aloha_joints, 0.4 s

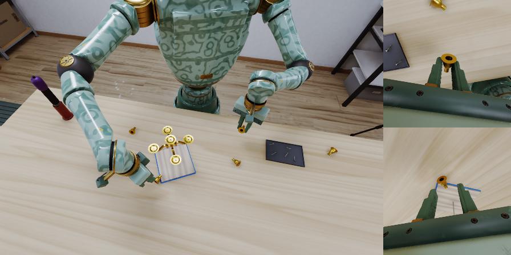R joints 83 47 -85 71 -113 96 49, 555 -317 79, -9 22 -97, -84 -54 -4, 40. L joints 57 22 -59 109 101 -132 -112, 450 71 88, 7 -8 -99, -75 -66 0, 19. Torso joints 280. Base. Camera 812 -222 690, -56 13 -82, 22 98 0
[1.003, 0.385, -1.031, 1.894, 1.762, -2.311, -1.956, 0.17, 1.453, 0.826, -1.476, 1.240, -1.973, 1.679, 0.860, 0.36, 0.280, 0.000, 0.000, 0.000]

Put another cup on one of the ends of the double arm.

[1.003, 0.386, -1.030, 1.894, 1.762, -2.310, -1.956, 0.15, 1.450, 0.793, -1.476, 1.219, -1.977, 1.673, 0.875, 0.36, 0.280, 0.000, 0.000, 0.000]
